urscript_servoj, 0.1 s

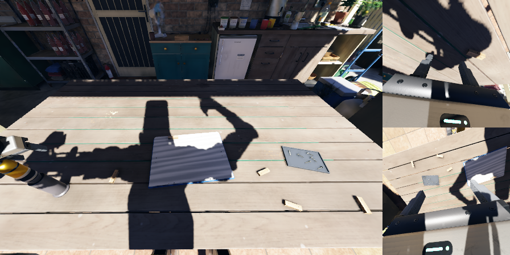R joints 0 126 40 109 -41 107 -139, 280 -290 436, 0 0 -100, 0 100 0, 110. L joints 78 98 -104 89 -99 36 -150, 373 622 52, 45 19 -87, -52 85 -8, 64. Torso joints 366. Base. Head 1 47. Camera 119 1 479, 68 1 -73, 2 -100 0
servoj([-0.0072, 2.1925, 0.7025, 1.9060, -0.7161, 1.8729, -2.4312]) # right
rq_move(0) # right
servoj([1.3679, 1.7069, -1.8216, 1.5530, -1.7233, 0.6257, -2.6175]) # left
rq_move(106) # left
set_torso([0.366])
set_base([0.000, 0.000, 0.0000])
set_head([0.0162, 0.8201])

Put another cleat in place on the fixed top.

servoj([-0.0079, 2.2117, 0.7127, 1.8712, -0.7031, 1.8928, -2.4428]) # right
servoj([1.3552, 1.8473, -1.9069, 1.6109, -1.8934, 0.3593, -2.6037]) # left
set_torso([0.357])
